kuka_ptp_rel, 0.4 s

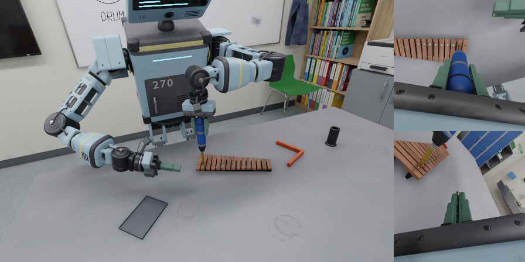R joints 48 50 -60 106 -45 18 -151, 457 -94 97, 38 90 -21, 53 -3 85, 2. L joints 106 19 -87 110 85 -93 56, 399 23 195, 0 1 -100, -57 -82 0, 34. Torso joints 449. Base. Camera 1058 -186 585, -84 25 -49, 32 95 -7

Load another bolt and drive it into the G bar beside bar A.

R: PTP_REL {A1 -18.68, A2 -10.52, A3 4.68, A4 12.91, A5 6.73, A6 -30.47, A7 6.13}
R: GRIP(0.0)
L: PTP_REL {A1 -0.14, A2 0.37, A3 -0.04, A4 0.28, A5 -0.13, A6 0.04, A7 -0.09}
L: GRIP(19.8)
